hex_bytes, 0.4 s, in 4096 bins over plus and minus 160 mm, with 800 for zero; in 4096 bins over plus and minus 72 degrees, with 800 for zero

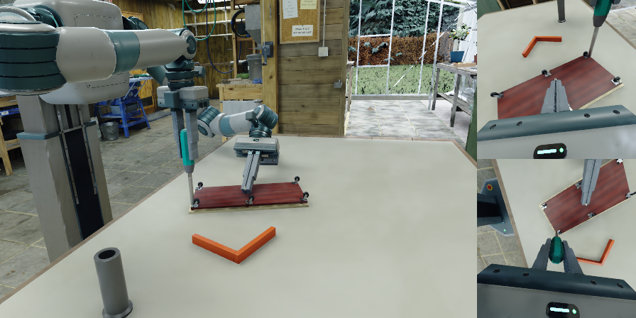R -140 238 813, 0 100 0, 81 0 -58, 28. L 5 364 873, -26 60 -75, -94 0 33, 2. Base. Camera 1156, -2 30 95, 100 5 0

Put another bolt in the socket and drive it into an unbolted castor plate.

7FC7EB76B800800800FF97FE7FC804800800800FFF800800800
